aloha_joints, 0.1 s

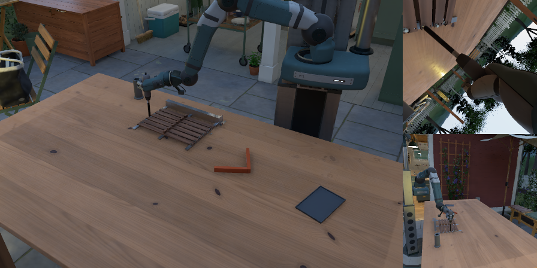R joints 80 66 94 -62 -91, 150 -706 168, -45 -88 -10, 89 -45 -10, 0, tips 35 63 103, 20 37 68, 6 36 70. Torso joints 710. Base. Camera 1469 41 880, -79 -28 -55, -32 95 -1
[1.396, 1.150, 1.642, -1.075, -1.588, 0.00, 0.035, 0.063, 0.103, 0.020, 0.037, 0.068, 0.006, 0.036, 0.070, 0.710, 0.000, 0.000, 0.000]

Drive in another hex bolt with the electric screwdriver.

[1.400, 1.149, 1.643, -1.071, -1.580, 0.00, 0.035, 0.065, 0.102, 0.020, 0.046, 0.058, 0.006, 0.044, 0.055, 0.711, 0.000, 0.000, 0.000]
